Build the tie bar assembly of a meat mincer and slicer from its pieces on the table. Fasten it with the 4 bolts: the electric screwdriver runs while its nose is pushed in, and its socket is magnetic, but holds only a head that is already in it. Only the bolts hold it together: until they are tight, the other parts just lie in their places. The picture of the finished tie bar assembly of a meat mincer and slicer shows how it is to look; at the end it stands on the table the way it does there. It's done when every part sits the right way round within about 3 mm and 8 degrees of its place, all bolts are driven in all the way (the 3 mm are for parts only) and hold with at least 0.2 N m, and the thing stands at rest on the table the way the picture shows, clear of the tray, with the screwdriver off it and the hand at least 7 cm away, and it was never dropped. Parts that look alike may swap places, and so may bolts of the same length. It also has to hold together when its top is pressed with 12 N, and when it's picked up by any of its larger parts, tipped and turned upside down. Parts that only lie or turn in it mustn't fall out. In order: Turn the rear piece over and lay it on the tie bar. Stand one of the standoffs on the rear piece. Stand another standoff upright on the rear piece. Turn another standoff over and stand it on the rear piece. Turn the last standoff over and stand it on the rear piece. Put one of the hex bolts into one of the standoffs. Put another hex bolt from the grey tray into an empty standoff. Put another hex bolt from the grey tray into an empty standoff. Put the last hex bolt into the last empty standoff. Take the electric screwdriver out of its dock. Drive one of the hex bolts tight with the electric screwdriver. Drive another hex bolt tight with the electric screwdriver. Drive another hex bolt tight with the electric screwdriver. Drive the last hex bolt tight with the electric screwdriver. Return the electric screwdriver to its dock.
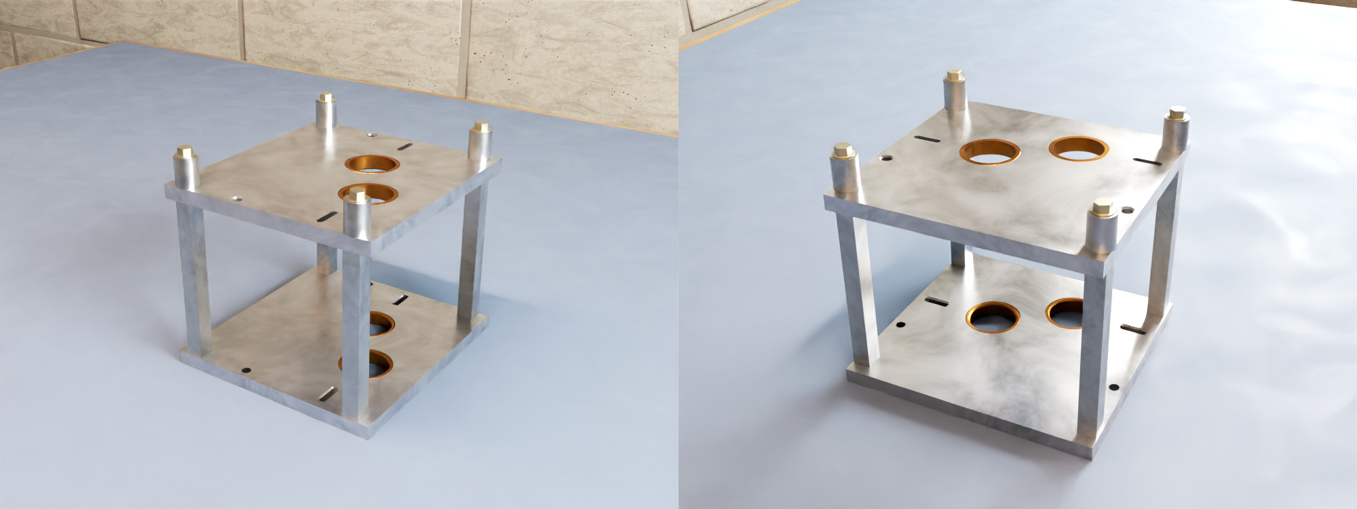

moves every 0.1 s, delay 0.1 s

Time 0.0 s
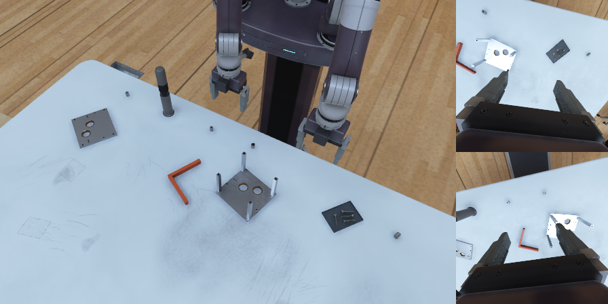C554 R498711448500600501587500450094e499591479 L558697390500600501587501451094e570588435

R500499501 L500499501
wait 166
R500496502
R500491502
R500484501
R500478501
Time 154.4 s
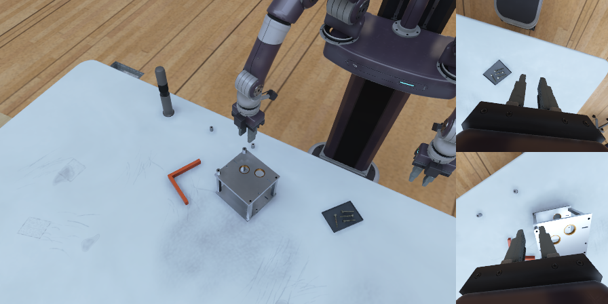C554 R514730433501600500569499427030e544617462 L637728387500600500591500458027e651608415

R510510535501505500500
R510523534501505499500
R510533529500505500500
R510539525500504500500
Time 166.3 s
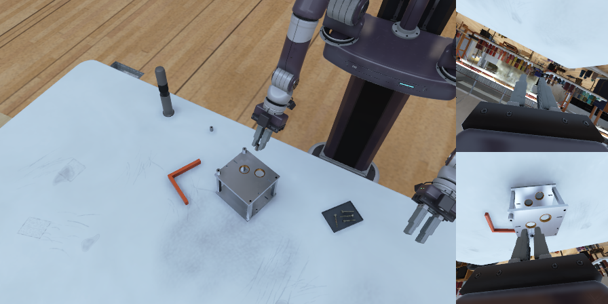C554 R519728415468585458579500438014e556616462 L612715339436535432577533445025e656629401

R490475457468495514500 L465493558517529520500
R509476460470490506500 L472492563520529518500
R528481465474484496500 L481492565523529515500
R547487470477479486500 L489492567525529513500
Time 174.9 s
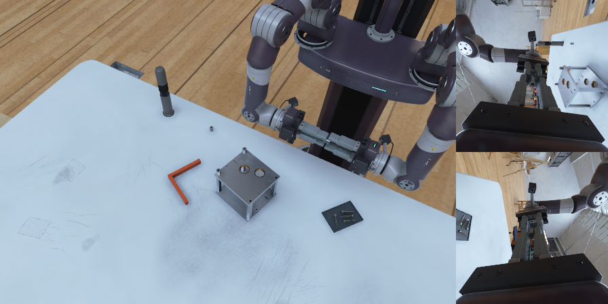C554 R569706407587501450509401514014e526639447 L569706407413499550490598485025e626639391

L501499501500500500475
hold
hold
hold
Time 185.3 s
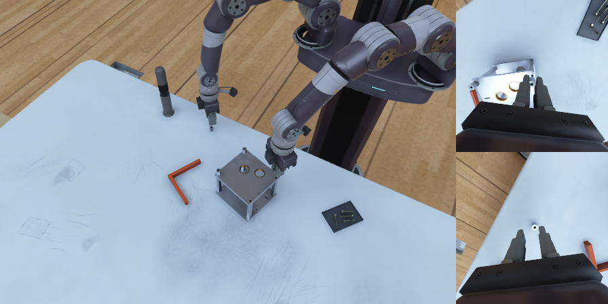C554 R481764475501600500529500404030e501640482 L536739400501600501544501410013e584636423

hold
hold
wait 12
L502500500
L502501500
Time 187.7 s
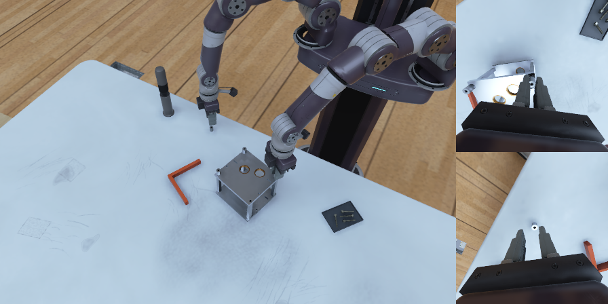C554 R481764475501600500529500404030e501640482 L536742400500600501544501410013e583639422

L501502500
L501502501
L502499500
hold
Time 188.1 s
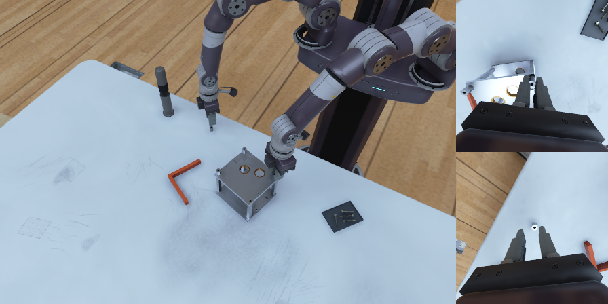C554 R481764475501600500529500404030e501640482 L536743400500600501544500410013e583639422

L501499500
hold
hold
hold
hold
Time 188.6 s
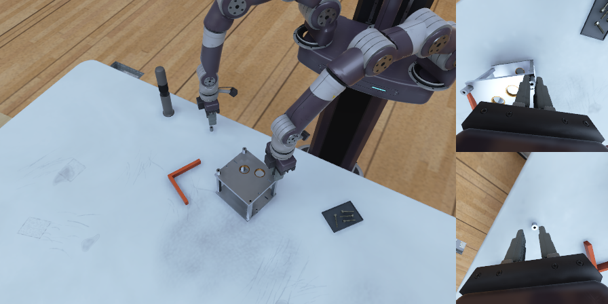C554 R481764475501600500529500404030e501640482 L536743400500600501544501410013e583639422

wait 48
L501499501500500500514
R501501500 L501499501500500500511
R501503499
R500506498
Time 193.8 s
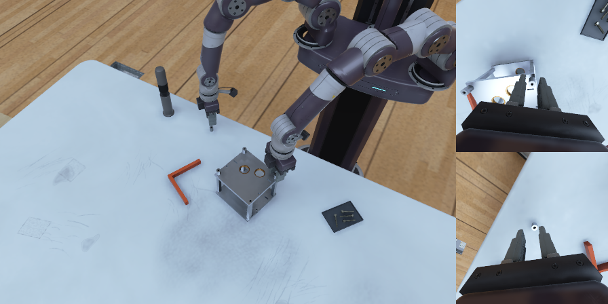C554 R481765475502600500529500404030e501641481 L536743400500600501544501410024e583639422

R500509498
R500512498
R501515499
R501513500
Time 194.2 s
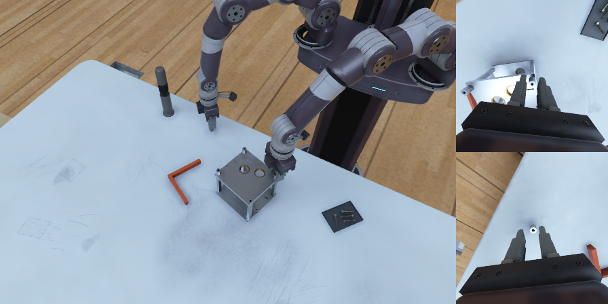C554 R480770474502600500529500404030e500646480 L536743400500600501544501410024e583639422

R501510500
R501507500 L502496500
R501504499 L501493500
L501490501
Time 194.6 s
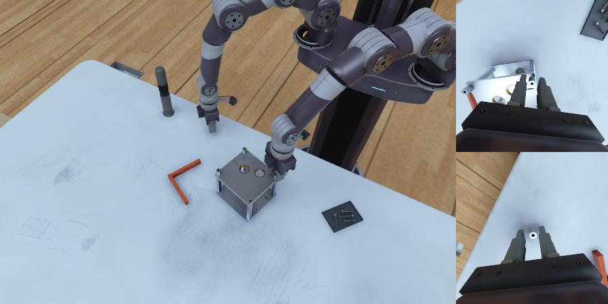C554 R480774474502600500529500404030e499650480 L536742400500600501544501410024e584639422

R501499500500500500492 L501489501
L502490500
R501499501500500500492 L502491500
hold
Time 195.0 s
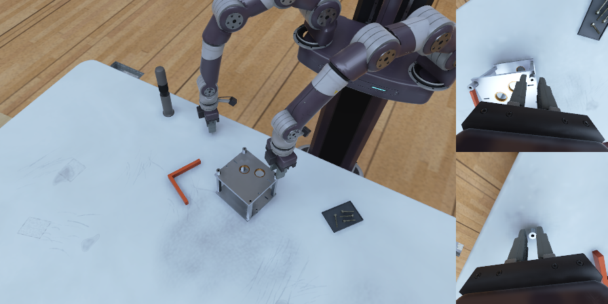C554 R480774474502600500529500404014e499650480 L536738400500600501544501410024e584636423

R501499500500500500494
hold
R501499500500500501494
hold
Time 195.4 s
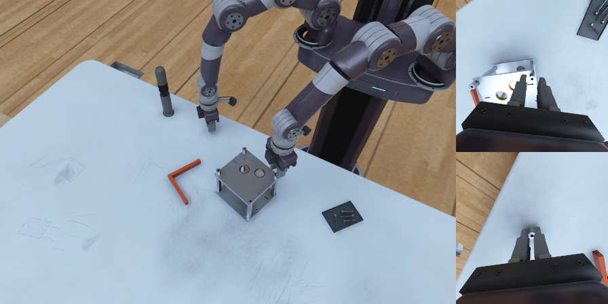C554 R480774474501600500528500404014e499650480 L536738400500600501544501410024e584635423

hold
hold
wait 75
R501497501 L505497500
R501494501 L510496498500499500500
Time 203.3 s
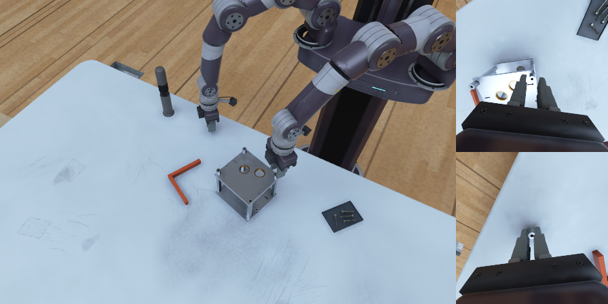C554 R480774474501600500529500404014e500650480 L536738400500600501544501410024e585635423

R502486499 L519494496500497500500
R504477498500499500500 L528492493500495500500
R507468495500498500500 L536491490500493500500
R509462491500497499500 L543492487500492500500
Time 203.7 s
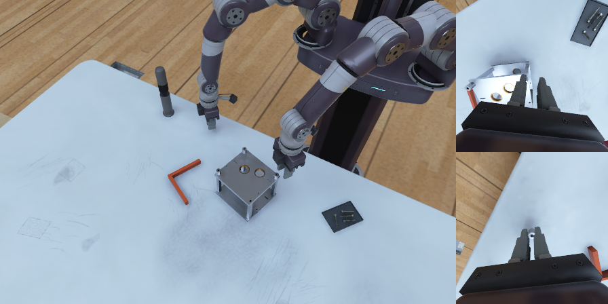C554 R481767473501600500529500404014e502641480 L545735398500600501549501413024e590628421

R512457488500495499500 L548493487500491500500
R515456486500494499500 L549493487500490500500
R518456485500493499500 L549494487500489499500
R520456484500492500500 L551495488500489499500
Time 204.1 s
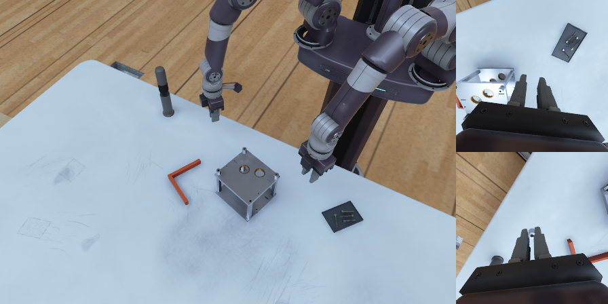C554 R485752468501600500535500406014e507629478 L562733393499600501559501419024e598621418

R517461483499492501500 L550495487500488499500
R510465480498493503500 L550494486500487499500
R496474478496494507500 L549495486500487499500
R482483476493495513500 L548495486500486499500
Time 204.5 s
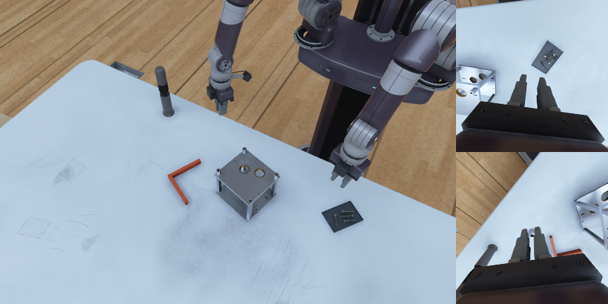C554 R491735461498600499546500411014e518614475 L583731387499600501572501431024e610614413

R472491476490497517500 L542495488499487499500
R469496479489499518500e508509503 L535496490499489499500
R466498481489500518500e518522510 L531497491500491499500e517496494
R473498485491500515500 L524497493500493499500
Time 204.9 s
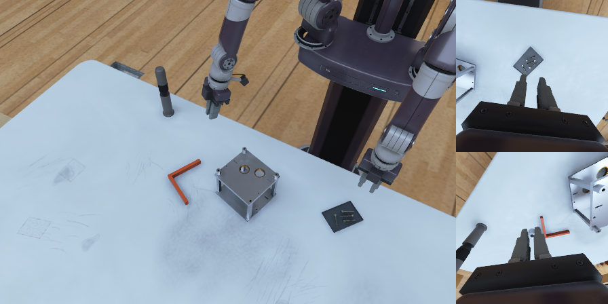C554 R481731451477596486550500413014e522613475 L601729382499600500584501446024e621611410

R486496492495500509500 L513497496500496499500
Re511509505
Re511509506 Le499500499
Re513512507
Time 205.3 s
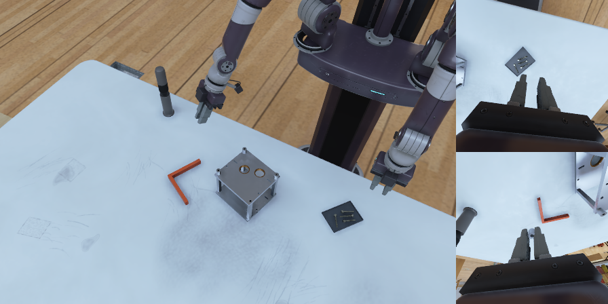C554 R474730446464591478550499413014e529621479 L607729380500600501587501451024e624610409

Re514513508 Le498498497
Re516517509
R496496498498500503500 L505498499500499501500e501497497
R490497494496500507500e503509502 L511499498500496500500
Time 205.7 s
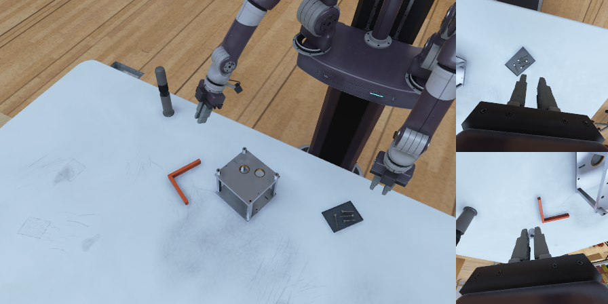C554 R474731446464591478550499413014e536627483 L607729380500600501587500452024e625610409

R484494490494500510500 L514498496499495500500e506496495
R484497490494500511500 L515500497500495500500
R482493492495501512500e496504497 L515497496500495500500
R484495491494500512500e493504496 L516499497500495500500e509499498
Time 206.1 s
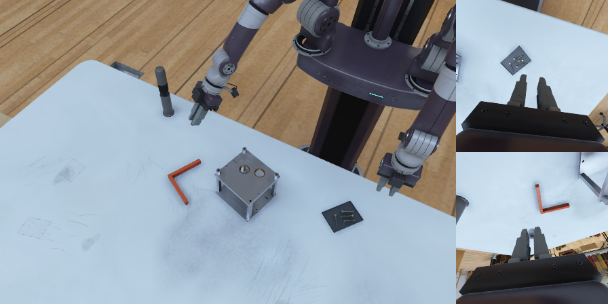C554 R467729443453584472550499413014e537630483 L612728378500600500590501457024e627609408

R481491485491499514500 L517499493498494500500
R478485477486497519500e489508493 L522500483494491502500
R479477469482495522500e485506490 L521501471489491504500e516502494
R493479462480492518500e485507488 L513505460483493505500
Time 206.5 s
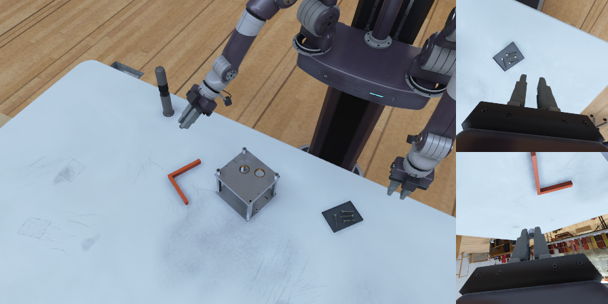C554 R457724434435564459552498415014e531633480 L621728373497600494595501468024e634609405

R508485461481489510500e488507489 L503505454479496506500e508514500
R518489466485487503500 L495501457478498506500e507521514
R523495471489487499500e496503494 L491498462478499506500e509531529
R524494474490488497500 L491496466479500506500e511539537
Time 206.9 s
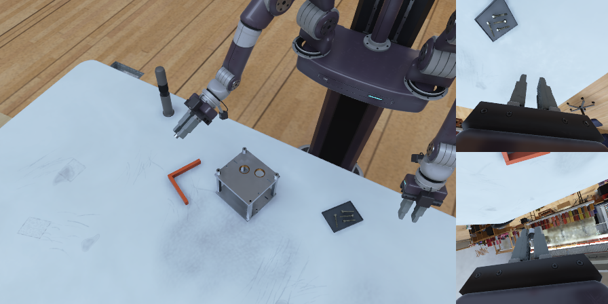C554 R461719419436544437565486425014e529635476 L621730354490594466596500473024e637618410

R522496478492490497500e496501494 L492495472482500505500e510538533
R518496483494492497500 L493493480486501504500e506526521
R516498485495492497500e497500496 L494493482488501504500
R516498487496493497500 L496494483488500503500
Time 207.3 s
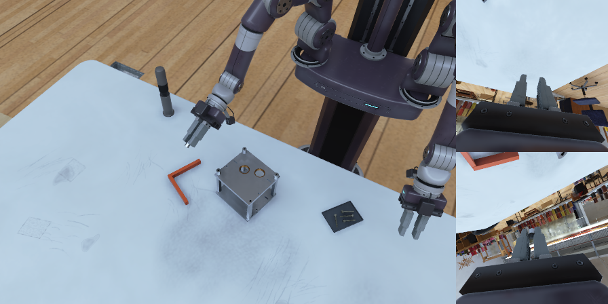C554 R468718411446540426572476435014e529636475 L618729344485583447596500473024e640629419

R516498488496493497500 L496494484488500503500
R516498489495493497500 L496494485489500504500
R520497486495492496500 L493492483487501505500e498506492
R534496479492487492500 L483487479482503510500e495507484
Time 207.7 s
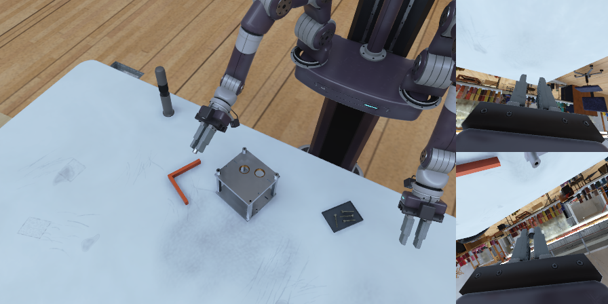C554 R474717406455537419577469444014e528636473 L616726336481572434596500473024e640631418

R549495472490481488500e500504492 L471482478479507516500e494509479
R558496473490478486500 L459484491485512521500e494508478
R564496477491477484500e501507491 L451487508492517523500
R565494484492476483500 L448488525500522525500e497506486
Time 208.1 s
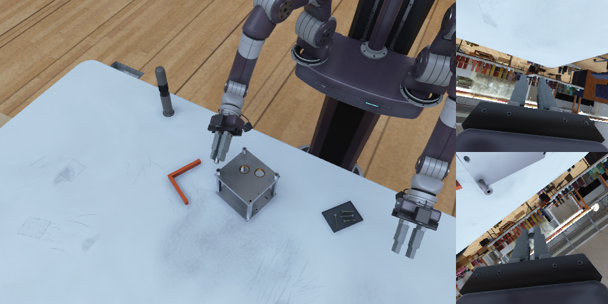C554 R493716395481531407581451467014e528636470 L605720328462549421592512463024e638634410

R566495491494475482500e500507491 L449492539507525525500
R566493496496475480500 L452492548512527523500
R567494502498474479500 L458495555516528521500
R567492509500473479500 L467492560519528520500
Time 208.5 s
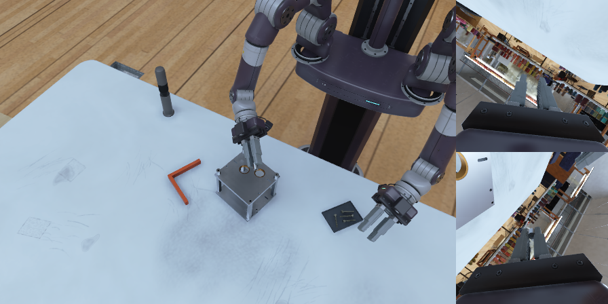C554 R524713390526521406568426502014e530638464 L581716345421532448561548437024e636636406

R566493516502472478500 L476493564522529518500
R565493523505471478500 L485492566524530515500
R560492526507471479500 L493492566526530512500
R552491527508473480500 L501490567527530510500
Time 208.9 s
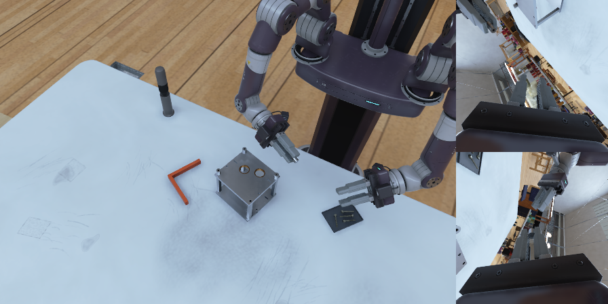C554 R552711397565511425537409518014e531640459 L571713371402520493520579442024e636639402

R540492526507477483500 L508490564527529507500
R528494521506483489500 L512491556524527504500
R518495515504488493500 L513491546520523502500
R508497508502494496500 L511493533515517501500
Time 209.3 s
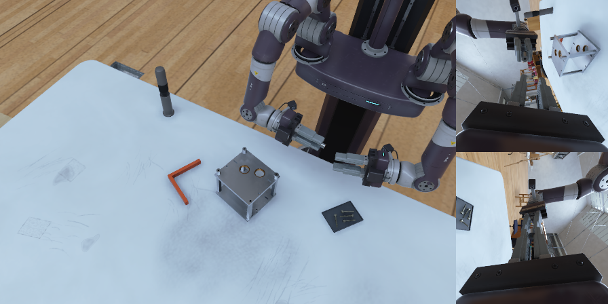C554 R567708406585502448512402515014e532642455 L574709396407506535495596472024e635641398

L508495521510512500500
R501499501 L504497511
hold
hold
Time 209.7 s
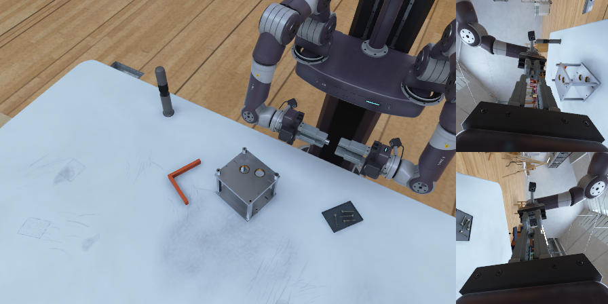C554 R569707407587500451508401515014e532643455 L576707404412500548492599485024e634642398

hold
hold
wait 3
B501494500
B504482500
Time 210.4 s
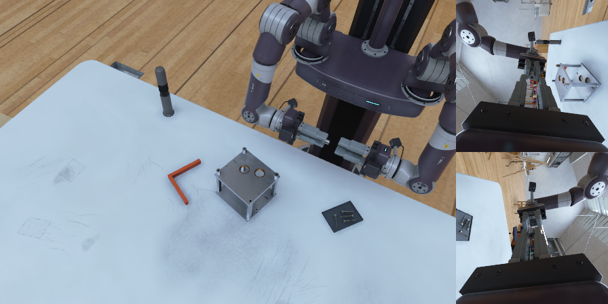C554 R568707408587501451509401515014e531643455 L576707404412500548492598485024e633642398

L498499502500500500500 B507469500
R494500503 B509457500
B511448499
B513442499
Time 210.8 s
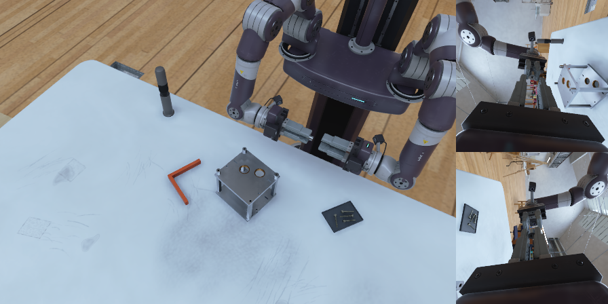C554 R551707413587500451509401515014e514643461 L559707409412500548492599485024e616642403

B513439500
B513440500
B512443500
B511450500
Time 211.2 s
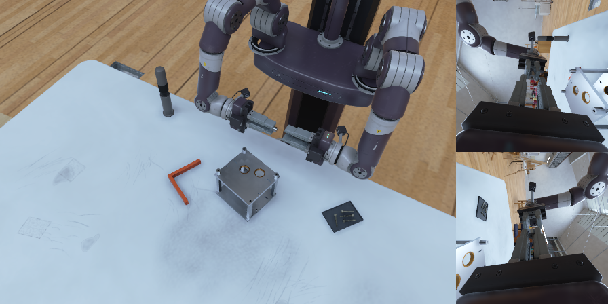C554 R529707420587500451509401515014e495643466 L537707416412500548492598485024e598643409

B509461499
B506473499
B503487500
hold
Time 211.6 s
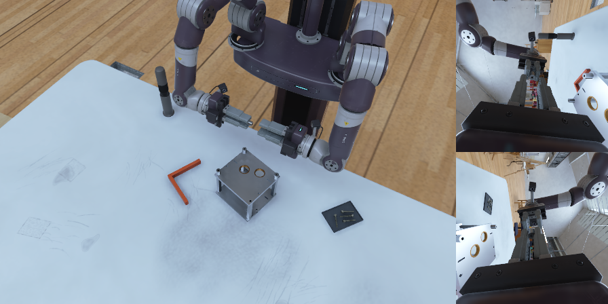C554 R513708425587500451508401515014e478643472 L521707421413500548492599485024e580643414

hold
hold
hold
hold
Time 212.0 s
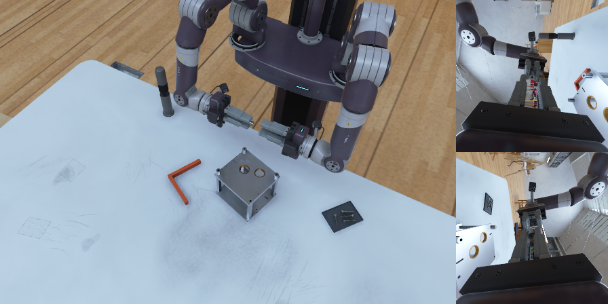C554 R514707424587500451509401515014e477643472 L522707421412500548491598485024e580643414

hold
hold
hold
hold
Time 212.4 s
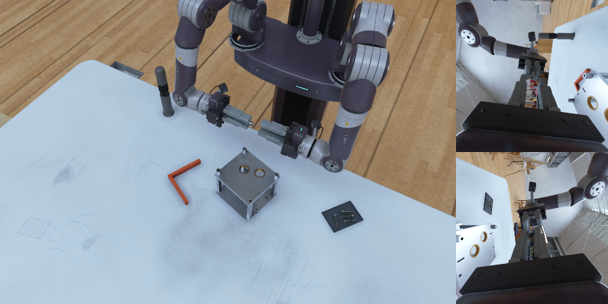C554 R514707424587500451509401515014e477643472 L522707421412500548492598485024e580643414

hold
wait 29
L500499501
L498499502
L495500504
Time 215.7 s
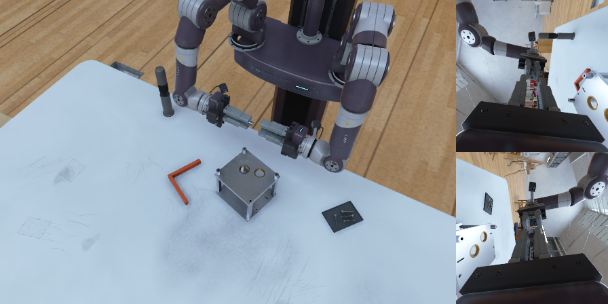C554 R514707424587500451509401515014e477643472 L522707421412500548492598485024e579642414

L491500506500501501500
L489499507
L489499506
L490499506500501500500
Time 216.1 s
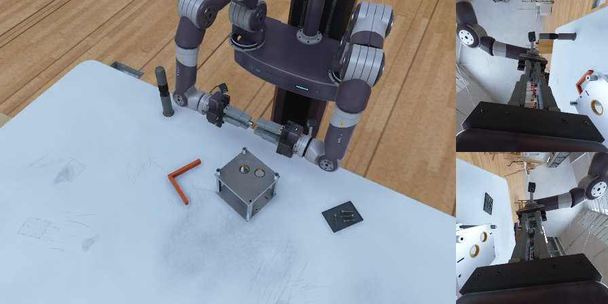C554 R514707424587500451509401515014e477643472 L517707423413499549491598485024e576643415

L493499505
L497499504
hold
hold
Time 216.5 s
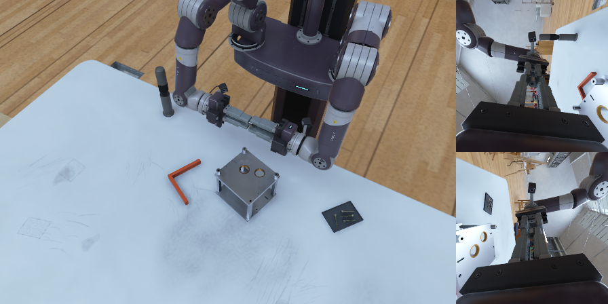C554 R514707424587500451509401515014e477643472 L515707424414499550491598485024e574643416

L500500501500500500476
hold
hold
hold
hold
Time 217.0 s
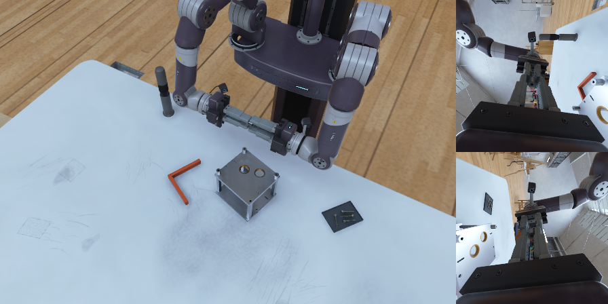C554 R514707424587500451509401515014e477643472 L515707424413499550491598485024e574643416

hold
hold
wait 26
R501499501500500500514
R501499501500500500512
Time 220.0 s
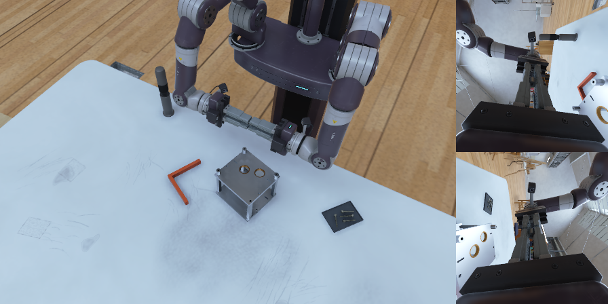C554 R514707424587500451509401515014e477643472 L515707424413499550491598485014e574643416

hold
hold
R499499502
R495500503
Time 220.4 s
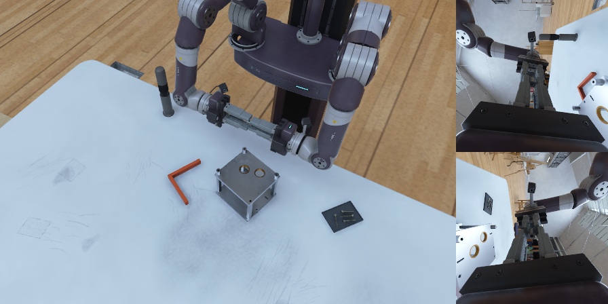C554 R514707424587500451509401515026e477643472 L515707424413499550491598485014e574643416

R490500502499502501500 L501499500
R485500498497505504500 L503499498500499500500
R478501491494509507500 L502500492497496501500
R470503481491515511500 L499502483493492502500
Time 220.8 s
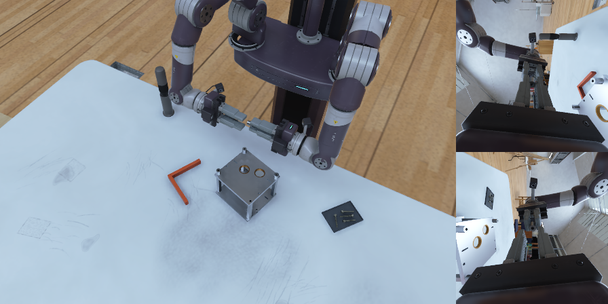C554 R507708423583502444515403518026e474642474 L515708423412500548491598484014e575643415

R463505473489521516500 L496504471488487502500
R457506466488526521500 L493505459482481501500
R452506465489528524500 L492505449477476500500
R447507467491530526500 L493505441473471498500
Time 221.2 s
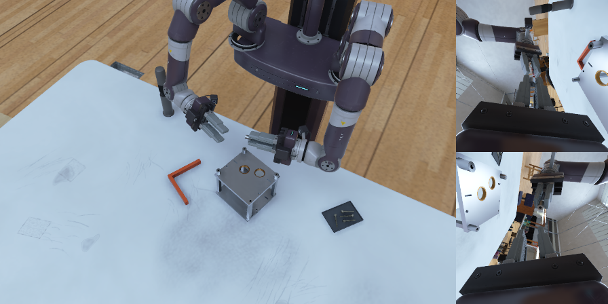C554 R489711409558511419549416523026e474641477 L513710406403507524496591458014e577642416

R443508473494530526500 L497506436472469495500
R439507482498529526500 L504507435473469492500
R435508490502530526500 L512508435474469488500
R435508498505529525500 L520509437477470485500
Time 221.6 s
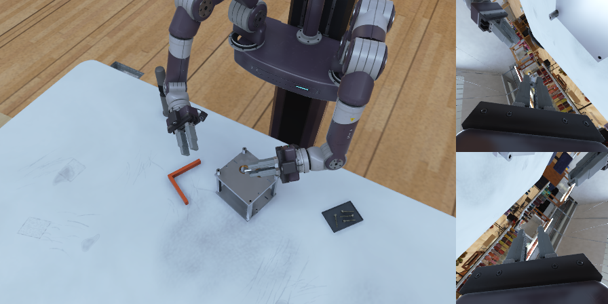C554 R466714401520519404579438504026e475641478 L513713381403516482524570433014e578640417

R436509507509529523500 L528511440480470482500
R438510514513528521500 L537512445483471479500
R443513523517527519500 L546514451486471476500
R451517531521525515500 L551515459491472475500
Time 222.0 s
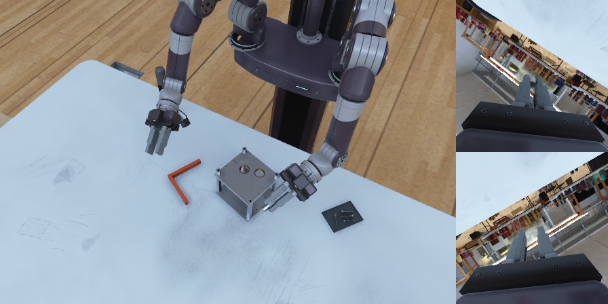C554 R439718404474531409588469464026e476639480 L526718357426529440567538436014e579639420

R463522537524522509500 L553518472498475473500
R479528540527517500500 L552523488506480473500
R497532541528512492500 L546529506515485476500
R514534541529507485500 L538533524524490479500
